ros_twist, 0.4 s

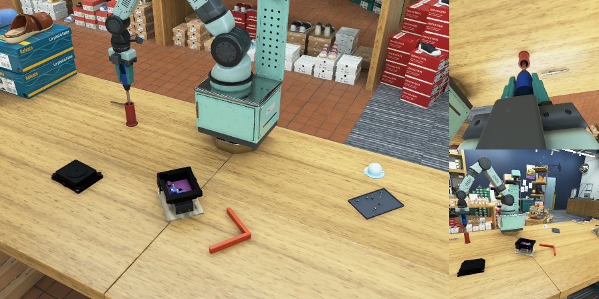R 100 -437 203, 0 0 -100, 0 -100 0, 33. Camera 1320 670 973, -72 -40 -57, -48 88 0

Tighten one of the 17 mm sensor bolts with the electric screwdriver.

twist: {linear: {x: 0.000, y: 0.000, z: 0.095}, angular: {x: 0.00, y: 0.00, z: 0.00}}
gripper: {position: 0.001}
